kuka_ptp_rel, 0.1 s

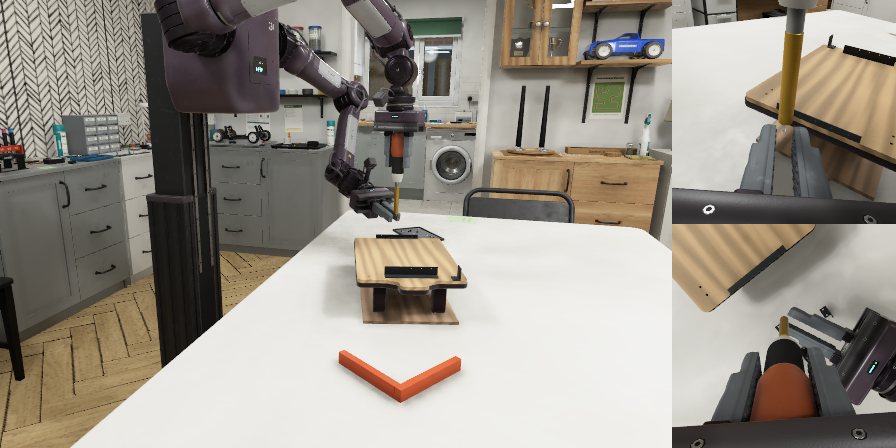R joints 108 2 -113 88 -69 18 103, 456 41 254, 0 -2 -100, -96 28 -1, 35. L joints 52 47 -124 101 48 -5 -124, 446 51 119, 68 -69 -24, -71 -70 0, 12. Torso joints 806. Base. Camera 633 -1108 395, -27 93 -25, 96 28 1

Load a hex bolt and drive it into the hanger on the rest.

R: PTP_REL {A1 0.25, A2 0.74, A3 -0.03, A4 0.30, A5 0.08, A6 0.24, A7 -0.93}
R: GRIP(0.4)
L: PTP_REL {A1 -0.11, A2 1.07, A3 -0.43, A4 0.91, A5 0.40, A6 0.51, A7 -0.56}
